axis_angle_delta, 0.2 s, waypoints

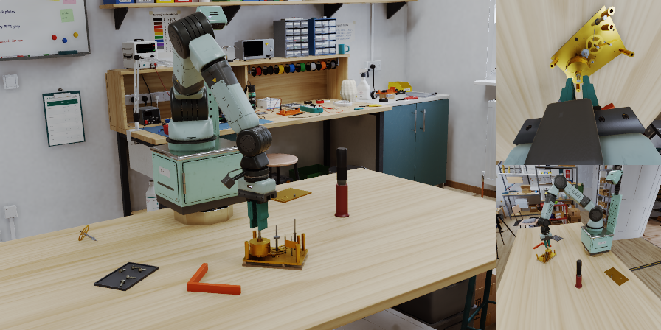R 444 -73 106, 1 2 -100, 97 23 1, 18. Camera 1736 -913 624, -82 52 -23, 54 84 -4

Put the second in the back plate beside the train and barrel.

position: -0.2 -2.2 2.0; rotation: 0.19 0.22 -0.96 9.8
